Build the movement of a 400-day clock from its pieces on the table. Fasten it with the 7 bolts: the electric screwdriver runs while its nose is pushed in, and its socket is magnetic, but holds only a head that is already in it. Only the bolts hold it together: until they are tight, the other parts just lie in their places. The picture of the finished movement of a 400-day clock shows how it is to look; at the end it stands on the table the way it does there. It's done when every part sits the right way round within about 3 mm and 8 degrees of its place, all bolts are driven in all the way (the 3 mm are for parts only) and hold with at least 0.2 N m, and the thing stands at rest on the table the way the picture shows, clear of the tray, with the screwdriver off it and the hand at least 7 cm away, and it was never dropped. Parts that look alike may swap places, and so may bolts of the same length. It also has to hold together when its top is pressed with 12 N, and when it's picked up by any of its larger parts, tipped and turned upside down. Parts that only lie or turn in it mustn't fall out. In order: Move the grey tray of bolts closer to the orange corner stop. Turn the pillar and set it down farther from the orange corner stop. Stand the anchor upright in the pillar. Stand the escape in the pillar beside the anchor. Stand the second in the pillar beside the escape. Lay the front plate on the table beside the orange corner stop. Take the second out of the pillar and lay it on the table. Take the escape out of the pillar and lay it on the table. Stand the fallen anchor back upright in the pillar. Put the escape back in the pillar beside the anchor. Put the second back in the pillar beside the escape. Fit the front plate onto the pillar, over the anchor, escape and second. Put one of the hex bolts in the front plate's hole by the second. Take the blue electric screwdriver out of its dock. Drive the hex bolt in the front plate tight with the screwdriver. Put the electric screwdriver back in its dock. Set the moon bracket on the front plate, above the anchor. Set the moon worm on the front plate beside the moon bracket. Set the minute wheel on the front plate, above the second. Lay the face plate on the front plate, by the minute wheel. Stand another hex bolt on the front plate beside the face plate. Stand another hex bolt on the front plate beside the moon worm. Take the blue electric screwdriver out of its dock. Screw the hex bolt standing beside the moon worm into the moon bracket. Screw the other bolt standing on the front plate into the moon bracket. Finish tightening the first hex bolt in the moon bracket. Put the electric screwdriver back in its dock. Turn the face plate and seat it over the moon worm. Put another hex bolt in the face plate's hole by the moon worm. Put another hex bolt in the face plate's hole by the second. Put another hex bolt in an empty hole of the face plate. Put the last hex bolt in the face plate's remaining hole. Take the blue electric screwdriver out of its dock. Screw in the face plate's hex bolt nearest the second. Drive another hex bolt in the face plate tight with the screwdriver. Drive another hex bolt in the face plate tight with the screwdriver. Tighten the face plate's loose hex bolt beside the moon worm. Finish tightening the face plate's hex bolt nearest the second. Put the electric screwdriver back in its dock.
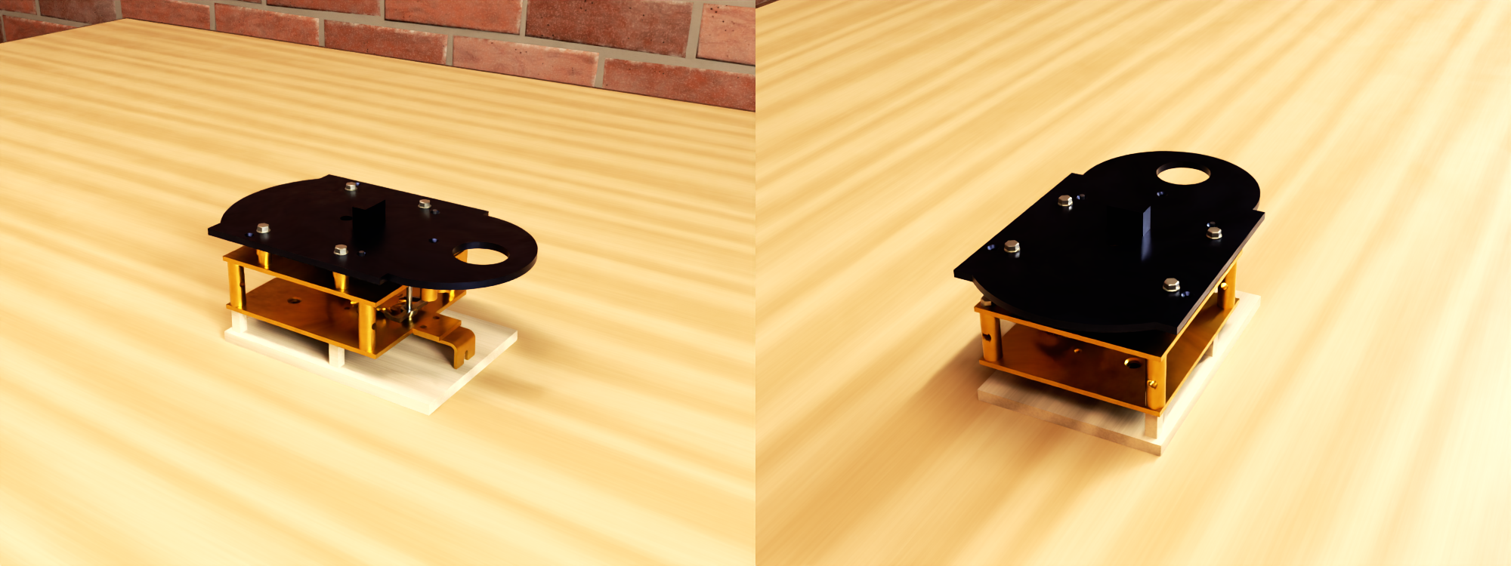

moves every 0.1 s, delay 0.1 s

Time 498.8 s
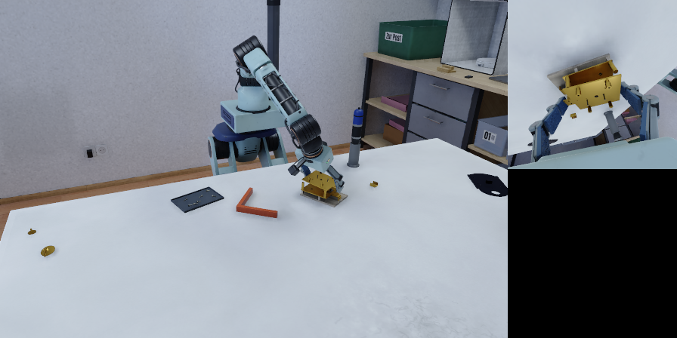C525 R558650546528582550423488563112e501554581

hold
hold
hold
hold
hold
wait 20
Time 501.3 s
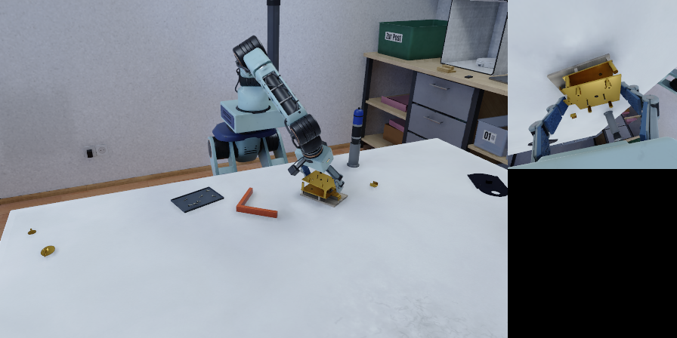C525 R558650546528582550423488563112e501554581

hold
hold
hold
R500498500
R500497500
hold
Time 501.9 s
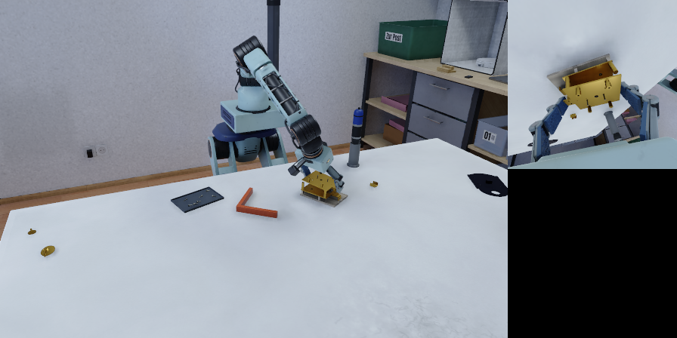C525 R558650546528582550423488563112e501554581

hold
hold
hold
R499499500
hold
R500499500
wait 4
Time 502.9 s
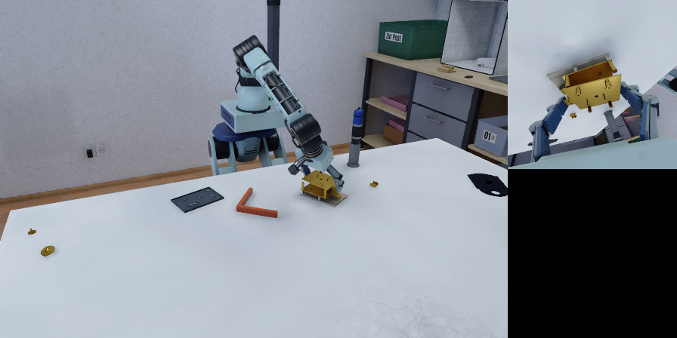C525 R558649546528582550423488563112e501554581

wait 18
R499500500500500499500
R499500500499500498500
hold
hold
hold
hold
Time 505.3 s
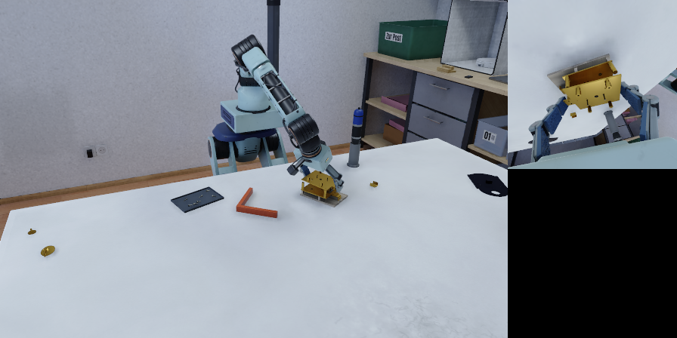C525 R558650546530582549423490563112e499553582

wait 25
R500501500
hold
hold
hold
hold
hold
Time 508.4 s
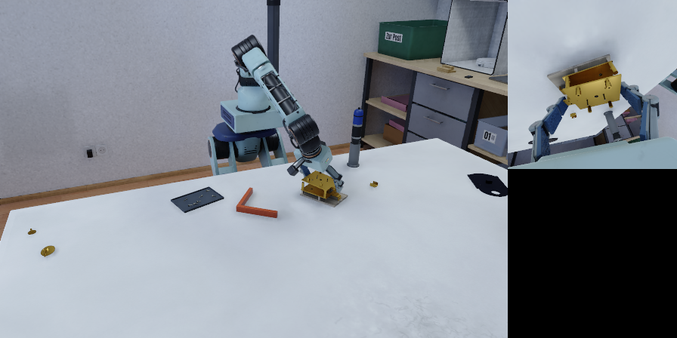C525 R558650546530582549423490563112e499553581

hold
hold
hold
hold
hold
hold
hold
hold
hold
hold
hold
hold
hold
hold
hold
hold
hold
hold
hold
hold
hold
hold
hold
hold
hold
hold
R500500500
hold
hold
R500500500
hold
hold
hold
hold
hold
hold
hold
hold
hold
hold
hold
hold
hold
hold
hold
hold
hold
hold
hold
hold
hold
hold
hold
hold
hold
hold
hold
hold
hold
R500500500
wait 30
R500500501
R501500501
hold
R502500501
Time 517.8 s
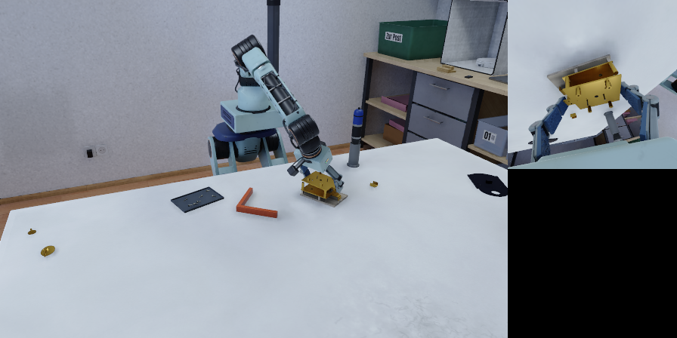C525 R558650546530582549423490563112e499553581

hold
R501500501
R501500501
hold
hold
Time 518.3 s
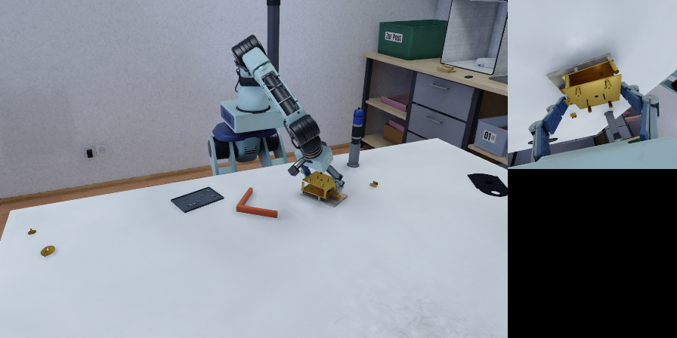C525 R558650547530582549423490563112e500553581

hold
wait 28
R500501500499501501500
hold
R500501500499501501500
hold
